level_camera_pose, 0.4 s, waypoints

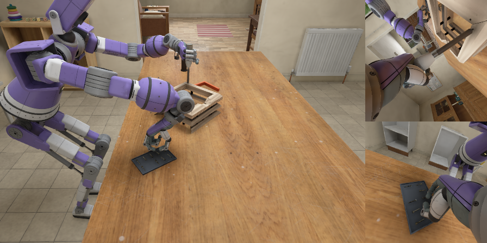R -94 611 702, 3 96 -26, -99 6 10, 3, tips 17 34 106, 18 61 108, 6 43 74, -10 40 66. L 94 384 1127, 95 7 -30, 30 -4 95, 0, tips 35 -65 102, 20 -37 69, 5 -36 69, -10 -32 64. Base. Camera 638, 0 56 83, 100 -1 0
R477653426503596474401506510003t500500500i500500500m500500500r500500500 L523596532595507470530496595000t500500500i500500500m500500500r500500500 B500500500

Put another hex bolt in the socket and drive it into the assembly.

R477653426503596474401505510003t500501500i500500499m500500499r500500499 L524598532595506469531496595000t498494496i502493488m501490489r499489487
